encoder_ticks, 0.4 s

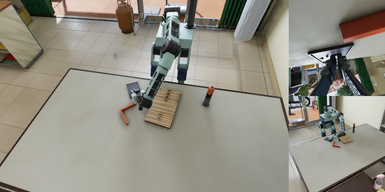R joints -10 88 -34 57 -2 83 136, 457 -211 24, -66 -52 -54, 62 -78 0, 6. Torso joints 397. Base. Camera 1201 130 1025, -57 -20 -80, -23 97 -8
1929,3051,1658,2694,2022,2988,3599,6,397,0,0,2048

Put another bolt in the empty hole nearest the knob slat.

1911,3005,1653,2745,2016,2971,3583,5,397,0,0,2048
